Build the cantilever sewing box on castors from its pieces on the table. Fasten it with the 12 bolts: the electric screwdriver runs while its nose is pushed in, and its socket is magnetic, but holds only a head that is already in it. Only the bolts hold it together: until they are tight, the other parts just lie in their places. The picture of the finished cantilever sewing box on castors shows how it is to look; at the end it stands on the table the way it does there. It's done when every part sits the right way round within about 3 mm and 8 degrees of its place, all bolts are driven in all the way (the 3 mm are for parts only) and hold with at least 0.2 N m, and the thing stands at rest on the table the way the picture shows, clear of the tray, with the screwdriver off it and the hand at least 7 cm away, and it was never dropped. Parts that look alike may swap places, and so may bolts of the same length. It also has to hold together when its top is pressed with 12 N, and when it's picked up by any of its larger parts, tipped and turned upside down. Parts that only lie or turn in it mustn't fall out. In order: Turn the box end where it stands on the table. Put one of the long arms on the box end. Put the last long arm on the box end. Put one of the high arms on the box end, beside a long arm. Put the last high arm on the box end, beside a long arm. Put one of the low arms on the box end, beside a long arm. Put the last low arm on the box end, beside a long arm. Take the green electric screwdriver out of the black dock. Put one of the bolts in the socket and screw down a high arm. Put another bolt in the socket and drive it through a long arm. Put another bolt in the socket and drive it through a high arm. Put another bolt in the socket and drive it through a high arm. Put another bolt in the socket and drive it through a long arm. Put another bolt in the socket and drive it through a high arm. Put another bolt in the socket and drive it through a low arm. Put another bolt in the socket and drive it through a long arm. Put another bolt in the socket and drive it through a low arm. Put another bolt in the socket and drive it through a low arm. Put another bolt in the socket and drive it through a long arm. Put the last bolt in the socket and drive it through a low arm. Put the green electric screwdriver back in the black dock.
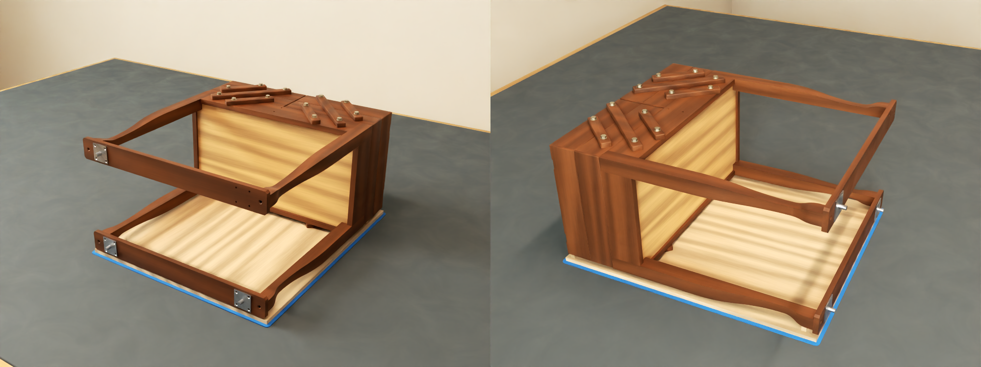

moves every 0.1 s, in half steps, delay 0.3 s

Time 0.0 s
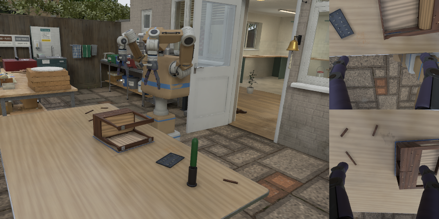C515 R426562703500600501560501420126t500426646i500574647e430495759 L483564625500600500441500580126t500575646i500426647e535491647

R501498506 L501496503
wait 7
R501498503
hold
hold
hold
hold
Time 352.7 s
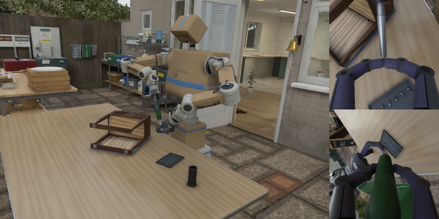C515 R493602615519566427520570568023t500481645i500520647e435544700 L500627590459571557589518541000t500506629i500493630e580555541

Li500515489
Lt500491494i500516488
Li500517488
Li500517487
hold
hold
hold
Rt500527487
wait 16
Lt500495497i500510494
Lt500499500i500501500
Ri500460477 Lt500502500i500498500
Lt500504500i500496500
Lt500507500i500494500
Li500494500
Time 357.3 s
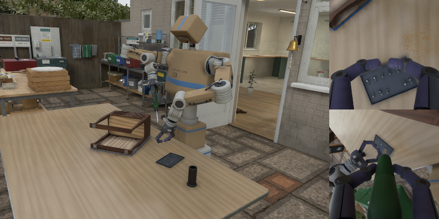C515 R487587623513582445517553583023t500481645i500520647e438515696 L502637575476591533579499561010t500514630i500487630e568553542

R477452521537502510500 L505522470482480481500
R477460521536502511500 L504520472480480482500
R476470522537502510500e546452473 L506520473479480481500
R473480523535502509500i500459476e550454475 L506516476479480484500
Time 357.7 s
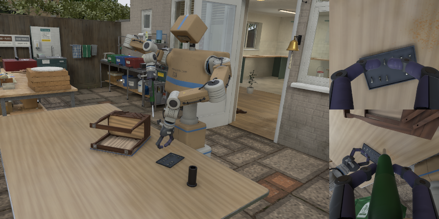C515 R482578628507594467516532594023t500481645i500520647e445501692 L504642568486597519569496572010t500514630i500487630e561552544

R471488526532504509500t500526487 L503518481481482485500
R472500527524502506500e531478482 L502524487486486488500
R477510528516502505500 L501528491490492493500
R482514524e504492501 L501524498495496497500
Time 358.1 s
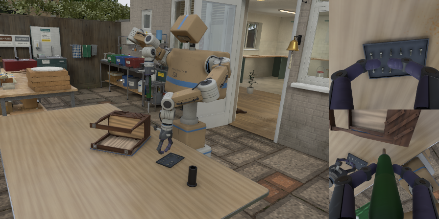C515 R477575632501599489515511598022t500481645i500520647e452493689 L505647562495600505559498581010t500514630i500487630e555553547

R491510518502500501500 L502516501
R496502509
L502500501
hold
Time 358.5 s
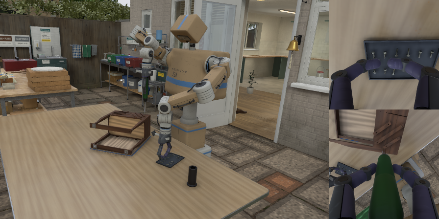C515 R472578637497600499516502599023t500481645i500520647e456490687 L505653560500600500554500584010t500514630i500487630e550556551

hold
R502496504
hold
hold
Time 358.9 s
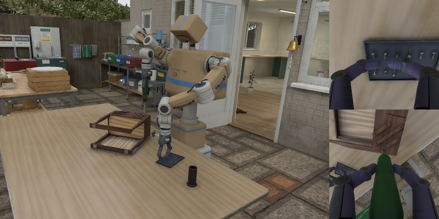C515 R472578637498600499516502599023t500481645i500520647e455490687 L505653560500600500554500584010t500514630i500487630e550557551

Ri500458475
R499496504
R497494508
R498494511
R498496511
R496498509
R498500506 L501496503
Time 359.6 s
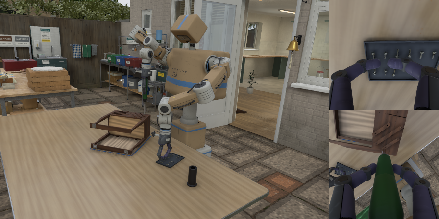C515 R471578638498600499516502599022t500481645i500520647e455490688 L505653560500600500554500584010t500514630i500487630e550557551

R502502504
R502502504
R501500503
R501500503
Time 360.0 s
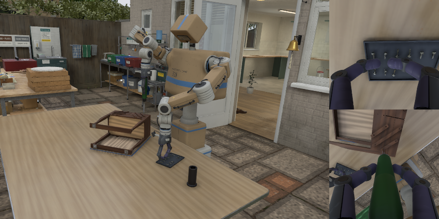C515 R471578639498600499516502599022t500481645i500520647e454490689 L505653560500600500554500584010t500514630i500487630e550557551

R501502503
hold
R501500503t500526488
hold
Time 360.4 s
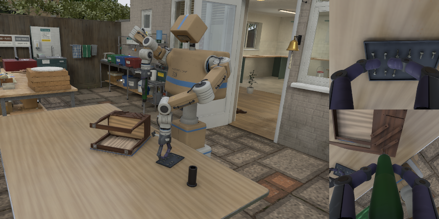C515 R471579639498600499516502599022t500481645i500520647e454491688 L505653560500600500554500584010t500514630i500487630e550557551

hold
hold
hold
hold
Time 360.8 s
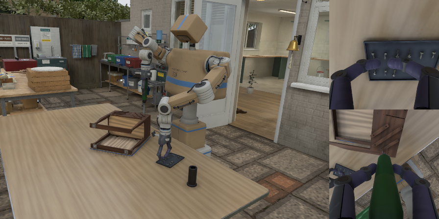C515 R471580639498600499516502599023t500481645i500520647e454491688 L505653560500600500554500584010t500514630i500487630e550557551

hold
hold
hold
R502498504
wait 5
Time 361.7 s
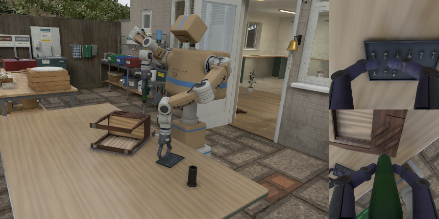C515 R471580639498600499516502599023t500481645i500520647e454492688 L505653560500600500554500584010t500514630i500487630e550557551

hold
hold
R501498503
R501500503
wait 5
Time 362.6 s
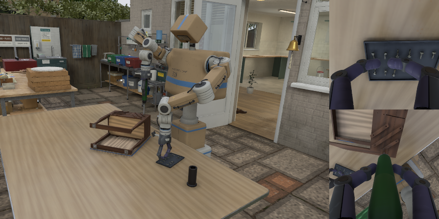C515 R471581639498600499516502599023t500481645i500520647e454492688 L505653560500600500554500584010t500514630i500487630e550557551

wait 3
R501502503
R501510503
R502514504
R501516506
R499516504
R499512504i500459476
hold
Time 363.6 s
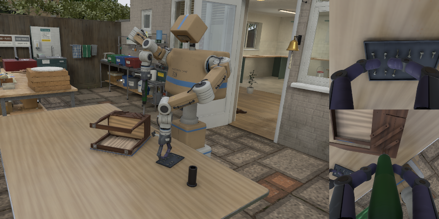C515 R471583638498600498516502599022t500481645i500520647e453493687 L505653560500600500554500584010t500514630i500487630e550557551

R499514504t500527487i500460477
hold
R501514506
hold
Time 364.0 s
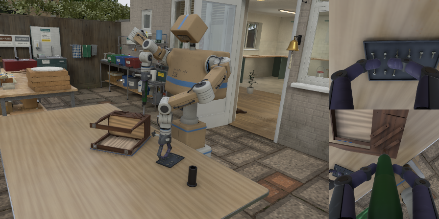C515 R471583638497600498516502599022t500481645i500520646e453494687 L505653560500600500554500584010t500514630i500487630e550557551

hold
Re488528492
R501514506
R499516504
